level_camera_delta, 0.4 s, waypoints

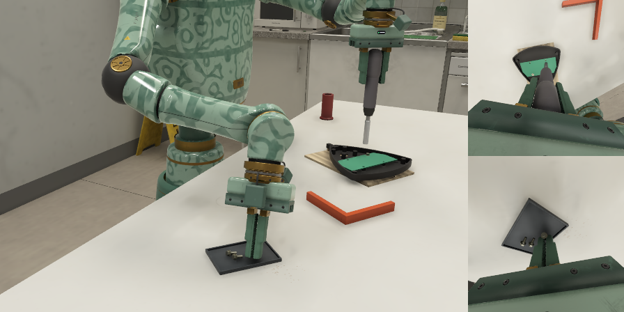R 34 433 712, -12 93 -35, 95 0 -33, 4. L 322 212 1107, -1 100 0, -99 0 -13, 35. Base. Camera 455, 0 34 94, 100 0 0

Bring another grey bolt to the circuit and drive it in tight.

R515468523505504492497 L500498502500500500490 B500500500
